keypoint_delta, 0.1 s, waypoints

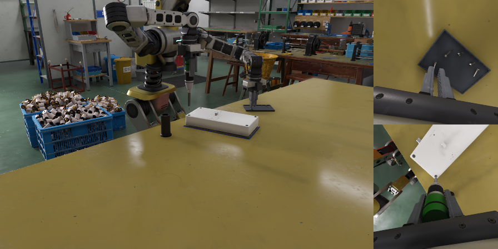R 10 251 1258, 1 100 0, 46 0 -89, 36. L 340 452 1478, 1 100 1, 91 -1 42, 10. Base. Camera 490, 0 36 93, 100 0 0

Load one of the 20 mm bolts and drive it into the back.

R501499500503500492493500509 L501499500501501502493501497 B500500501
